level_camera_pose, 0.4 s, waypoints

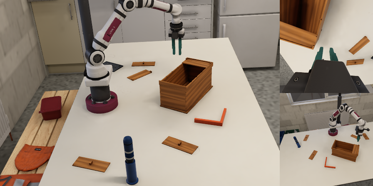R 148 787 1825, 1 100 4, -95 -1 33, 22. Camera 975, -4 49 87, 100 8 0
R537697706501600504405499533022

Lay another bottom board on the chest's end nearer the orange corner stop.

R499710716496599510402498483022
